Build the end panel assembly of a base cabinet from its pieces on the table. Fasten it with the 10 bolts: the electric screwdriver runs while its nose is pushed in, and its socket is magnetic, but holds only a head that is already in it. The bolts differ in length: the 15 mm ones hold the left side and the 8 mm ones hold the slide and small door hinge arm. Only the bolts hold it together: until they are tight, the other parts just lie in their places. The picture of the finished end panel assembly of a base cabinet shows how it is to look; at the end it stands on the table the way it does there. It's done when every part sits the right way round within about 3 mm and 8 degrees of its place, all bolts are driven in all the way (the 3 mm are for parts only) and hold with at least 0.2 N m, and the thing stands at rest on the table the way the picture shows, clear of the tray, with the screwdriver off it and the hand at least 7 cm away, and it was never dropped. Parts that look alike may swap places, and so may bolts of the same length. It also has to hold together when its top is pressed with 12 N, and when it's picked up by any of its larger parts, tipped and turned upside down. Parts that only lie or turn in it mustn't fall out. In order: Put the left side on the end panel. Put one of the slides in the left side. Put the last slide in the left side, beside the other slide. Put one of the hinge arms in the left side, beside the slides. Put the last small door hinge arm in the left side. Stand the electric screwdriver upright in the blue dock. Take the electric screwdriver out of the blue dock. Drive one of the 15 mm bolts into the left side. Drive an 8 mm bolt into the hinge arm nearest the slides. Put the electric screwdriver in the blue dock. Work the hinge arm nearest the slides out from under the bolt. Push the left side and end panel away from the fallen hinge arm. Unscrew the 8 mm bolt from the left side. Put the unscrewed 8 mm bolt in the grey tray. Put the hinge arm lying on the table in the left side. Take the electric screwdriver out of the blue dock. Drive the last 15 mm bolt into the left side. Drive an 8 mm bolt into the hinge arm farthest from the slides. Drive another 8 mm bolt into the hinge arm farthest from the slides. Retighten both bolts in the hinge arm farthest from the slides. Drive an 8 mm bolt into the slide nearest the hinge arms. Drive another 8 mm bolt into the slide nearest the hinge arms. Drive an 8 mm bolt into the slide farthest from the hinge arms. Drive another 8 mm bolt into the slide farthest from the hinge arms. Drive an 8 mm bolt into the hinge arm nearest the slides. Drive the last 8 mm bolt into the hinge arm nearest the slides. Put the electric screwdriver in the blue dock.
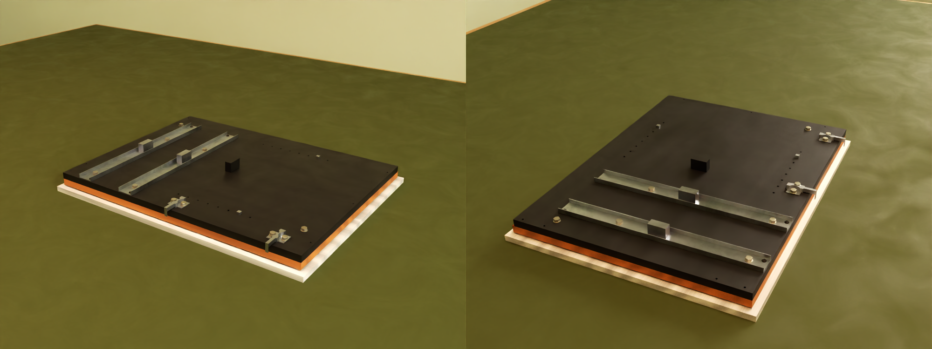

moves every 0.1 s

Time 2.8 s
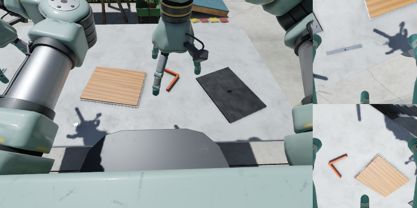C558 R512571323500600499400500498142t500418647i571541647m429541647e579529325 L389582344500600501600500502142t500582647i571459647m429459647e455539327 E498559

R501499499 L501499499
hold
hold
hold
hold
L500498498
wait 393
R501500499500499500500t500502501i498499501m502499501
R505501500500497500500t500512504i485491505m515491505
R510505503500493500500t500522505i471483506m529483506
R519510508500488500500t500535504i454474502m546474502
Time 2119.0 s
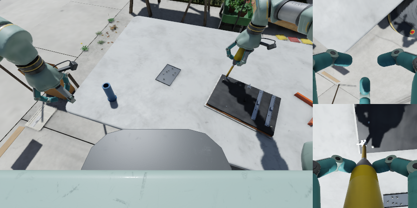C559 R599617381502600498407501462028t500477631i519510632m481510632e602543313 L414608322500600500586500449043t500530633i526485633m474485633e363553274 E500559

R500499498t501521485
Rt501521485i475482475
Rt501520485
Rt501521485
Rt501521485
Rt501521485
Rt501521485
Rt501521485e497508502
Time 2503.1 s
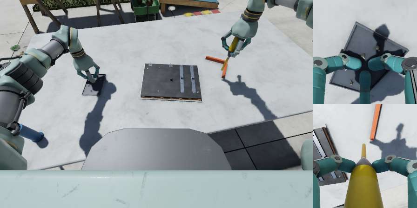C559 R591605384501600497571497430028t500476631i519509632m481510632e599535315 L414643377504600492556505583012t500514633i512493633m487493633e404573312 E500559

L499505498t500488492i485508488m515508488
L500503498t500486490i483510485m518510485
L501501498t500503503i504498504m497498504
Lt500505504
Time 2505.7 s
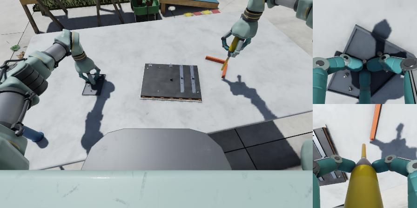C559 R591605384501600497571497430028t500476631i519509632m481510632e599535315 L414647377504599491555505583008t500512632i511494632m490494633e406575312 E500559

hold
hold
hold
hold
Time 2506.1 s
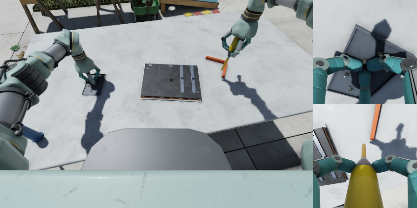C559 R591605384501600497571497430028t500476631i519509632m481510632e599535315 L414647377505599491555505583008t500512632i511493632m490494633e406575312 E500559

hold
Lt500495500i496503500m504502500
hold
Lt500495500m505502500
Lt500501500i496503500m505503500
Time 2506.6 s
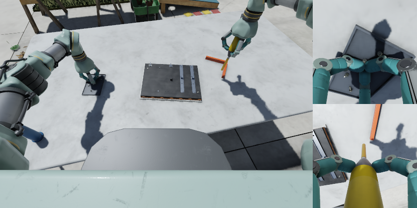C559 R591605384501600497571497430028t500476631i519509632m481510632e599535315 L414647377505599491555505583001t500508633i508496633m493496633e406575312 E500559

Lt500499499i499501499m502501499
Lt500497498i496502497m504502496
Lt500494497i495503496m505503495
Lt500495498
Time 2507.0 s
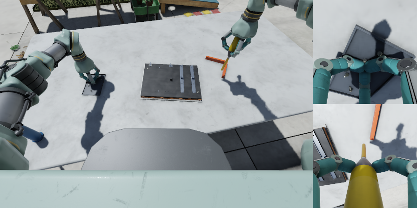C559 R591605384501600497571497430028t500476631i519509632m481510632e599535315 L414647377505599491555505583000t500508632i507496633m494496633e406575312 E500559

Li495503497m505503496
hold
hold
hold
Lt500497498
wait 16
R496496496
R491495494500499501500 L500497498
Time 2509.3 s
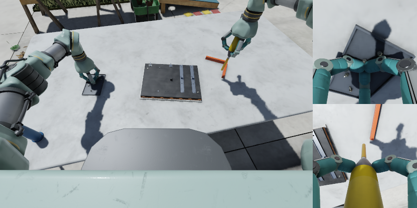C559 R591605384501600497571497430028t500476631i519509632m481510632e599535315 L414647377505599491555505583000t500507633i507495633m494496633e406575312 E500559

R482492491500497502500 L501493498
R472490488500496503500 L501487498i495504496
R459486483500494505500 L501479498
R448483479500493506500 L500471497
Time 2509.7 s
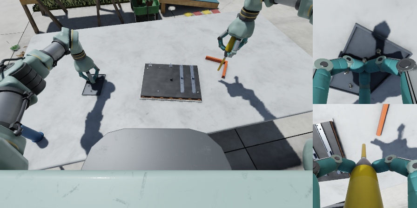C559 R584603382499600497573499432028t500476631i519510632m481510632e601533314 L414645377505599491555505583000t500507633i507496633m494496633e405573312 E500559

R439479476500492507500 L504464495501503498500
R435478475500491507500 L510461493502507496500
R433478474500491508500 L521462491504514491500
R433478473500490508500 L531467488506521487500
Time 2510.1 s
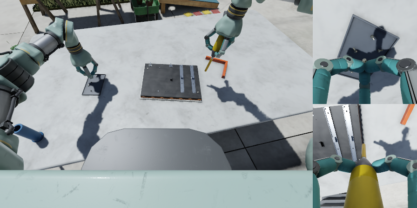C559 R568598376493600497578504438028t500476631i519510632m481510632e601529313 L416635376506599492558503581000t500507633i507496633m494496633e399568311 E500559

R434479474500490508500 L542474483509529482500
R434479474501490508500 L551479478513536478500
R434479475501491508500 L559484474517541476500
R434478474501491508500 L563486474520543475500
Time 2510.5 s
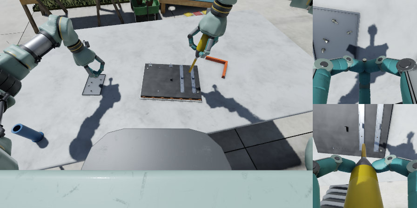C559 R545592368484599496584512447028t500476631i519510632m481510632e598526314 L431627371525597498581480555000t500507633i507496633m494496633e392570305 E500559

R434478473501491508500 L565488474524544475500e490529481
R434479473501491508500 L566490476527543475500
R435479473502491508500 L567491476530541476500
R437480473502491508500 L567492476532539477500
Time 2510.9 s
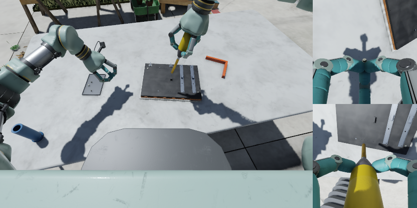C558 R524588362478597496587518454028t500476631i519510632m481510632e589526317 L446626366547588504587453512000t500507633i507496633m494496633e386580300 E500559

R443481475501492507500 L567492475535537478500
R451484478501493506500 L567493474538535478500
R463487483501495505500 L565492475539532480500
R474490488 L562490476539529481500
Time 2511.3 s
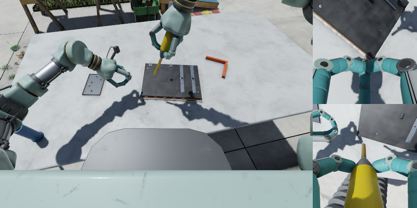C558 R505583355471596495589525463028t500476631i519510632m481509632e583525320 L470624358571570511566440454000t500507633i507496633m494496633e387590295 E500559

R486493492500498502500 L556487479535524484500
R493495496i477486480 L549484483530519487500
R498496498500499501500m526484477 L537483488522513490500
L527484492514508493500
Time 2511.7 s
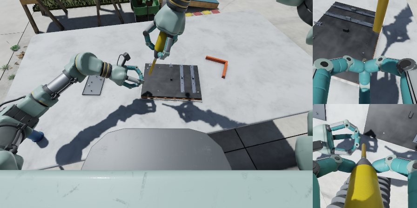C559 R501579354470595495590527465028t500476631i519510632m481509632e580523322 L484618354582555515546451426000t500507633i507496633m494496633e391596292 E500559

L516486495508504496500
L510489497
R501498498 L505492498
hold
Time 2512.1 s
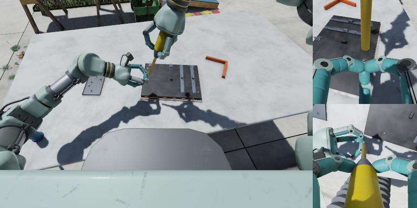C558 R501581353469595495589527464028t500476631i519510632m481509632e580525320 L489616352586549515539457419000t500507633i507496633m494496633e392599293 E500559

hold
hold
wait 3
Ri478485480
hold
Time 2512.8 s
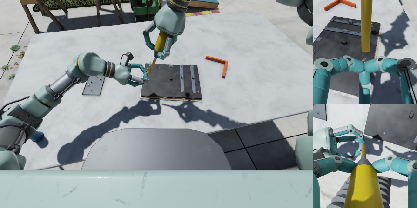C558 R501581353469595495589527464028t500476631i519510632m481509632e581525320 L490615352586549515539457419000t500507633i507496633m494496633e392599293 E500559

hold
hold
hold
hold
hold
hold
Rm525484477
hold
hold
hold
hold
Ri477485480
hold
hold
hold
hold
hold
hold
hold
hold
hold
hold
Ri477485479
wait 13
Rm525484478
hold
hold
hold
L501497499
L502495499501501500500
L503493499503501499500e505503501
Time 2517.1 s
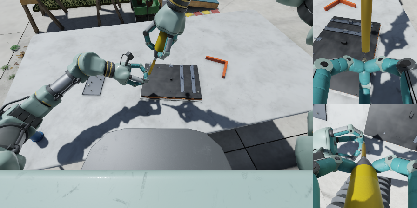C558 R501581353469595495589527464028t500476631i519510632m482510632e581525320 L490615352586549515539457419000t500507633i507496633m494496633e392599293 E500559

L504491499504501499500
L504491499504501498500
L504491499504501498500
R501498499501498500500 L503491498
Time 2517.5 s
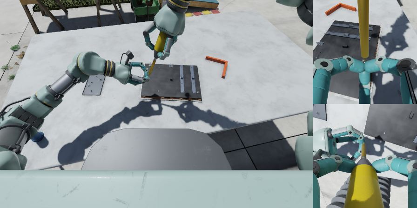C559 R504580352469595495590527465028t500476631i519510632m482510632e584524320 L494612351587547516537459417000t500507633i507496633m494496633e396599292 E500559

R502497499503493500500 L502492498
R502497499507479501500
R502497499512464502500 L501495499
R501497499516453502500
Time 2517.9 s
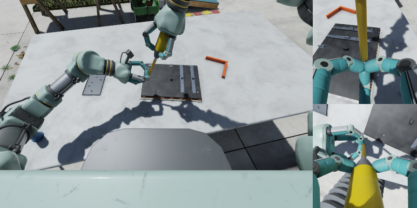C559 R504580353469595495594529481028t500476631i519510632m482510632e584523320 L494610351587546516537460416000t500507633i507496633m494496633e396598292 E500559

R501497499517452503500
R501497499509474501500
R501498498500502500500
R501498498490530498500 L501498499
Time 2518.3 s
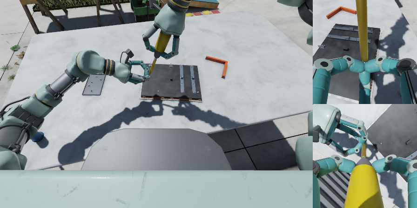C559 R504580353469595496593531519028t500476631i519510632m482510632e584523319 L494610351587546516537460416000t500507633i507496633m494496633e396598292 E500559

R500498498483549498500
R500498499480560497500 L501497499
R500498499478564497500
R500498499478565496500e496498501
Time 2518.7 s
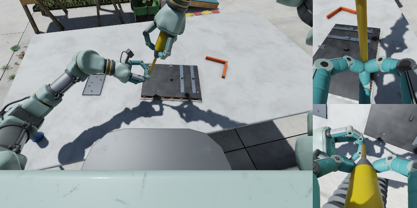C559 R504580353469595495588526461028t500476631i519510632m482510632e584524320 L494609351587546516537460416000t500507633i506496633m494496633e396598292 E500559

R500498498479561497500 Lt500496498i496503497
R500498498485545497500
R500498499493524499500
R501498499501500500500
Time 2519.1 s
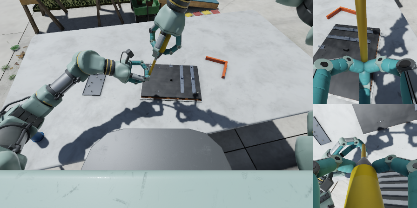C559 R504580353469595494556513418028t500476631i519510632m482510632e583523320 L494610351587546516537460416000t500507633i506495633m494496633e396598292 E500559

R501498499507482501500i476485478 L501498499
R502498499510471501500
R502498498512466502500 L501498498
R502498498512464502500
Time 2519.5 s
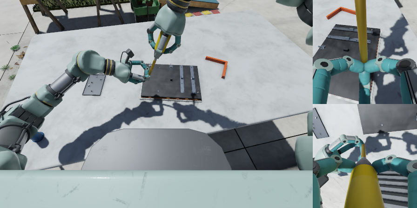C559 R504580353469595494572520434028t500476631i519510632m482509632e584523320 L494610351587546516537460416000t500507633i506495633m494496633e396598292 E500559

R502497498512464502500
R502497498512464501500
R501497498512465501500
R501498499511469501500
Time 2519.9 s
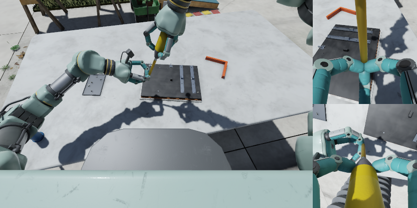C559 R505580353469595495589527463028t500476631i519510632m482509632e584523320 L494609351587546516537460416000t500507633i506495633m494496633e396598292 E500559

R501498499509475501500
R501498499506484501500
hold
R501498498501496500500
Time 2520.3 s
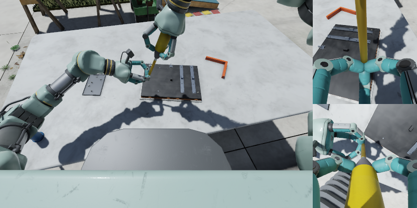C559 R505580353469595495595530490028t500476631i519510632m482509632e584524320 L494609351587546516537460416000t500507633i506495633m494496633e396598292 E500559

hold
hold
hold
Rt500521486
hold
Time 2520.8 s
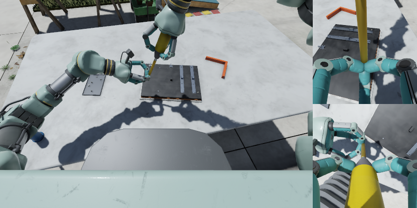C559 R505580352469595495595530492028t500476631i519510632m482509632e584524320 L494610351587546516537460416000t500507633i506495633m494496633e396598292 E500559

hold
L500499499
L500500499t500497498m504503497
L499503499
L499505499i497503498
R501497499 L498509499t500498499m503502498
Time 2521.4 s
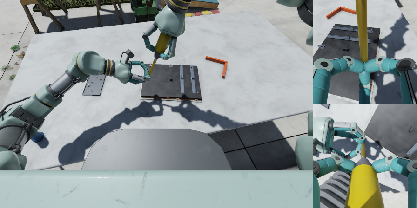C559 R505580352469595495595530492028t500476631i519510632m482509632e584524320 L494610351587546516537460416000t500507633i506496632m494496633e396599292 E500559

L497511499t500498499
L497512499i498501499
L497510499
L498506499
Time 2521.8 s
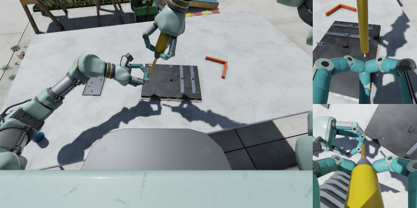C559 R505580353470595495595530492028t500476631i519510632m482509632e584523320 L493614351587546516537460416000t500507633i506497632m493496633e396600290 E500559

hold
Lm503502498
hold
hold
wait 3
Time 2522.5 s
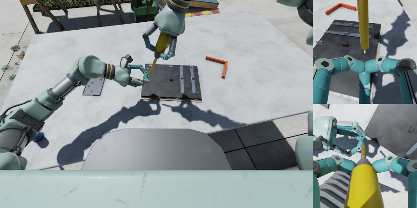C559 R505580353470595495595530492028t500476631i519510632m482509632e584523320 L493615351587546516537460416000t500507633i506497632m493496633e396600290 E500559

hold
hold
Rm524485479
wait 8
Ri476484477
hold
hold
hold
hold
hold
hold
hold
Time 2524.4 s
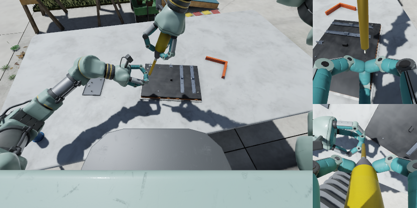C559 R505580353470595495595530492028t500476631i519510632m482510632e584523320 L493615351587546516537460416000t500507633i506497632m493496633e396600290 E500559

hold
hold
hold
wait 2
B501499506
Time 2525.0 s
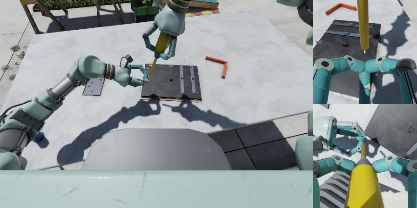C559 R505580353470595495595530492028t500476631i519510632m482510632e584523320 L493615351587546516537460416000t500507633i506497632m493496633e396600290 E500559

B503498521
B505497538
B507496547
B506496542
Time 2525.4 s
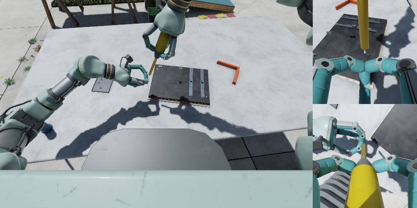C559 R503580353470595494595530493028t500476631i519510632m482510632e584524320 L491615352587546518538460417000t500507633i506497632m493496633e396600290 E500559

B504497526
B503498515
B505498522
B508497537
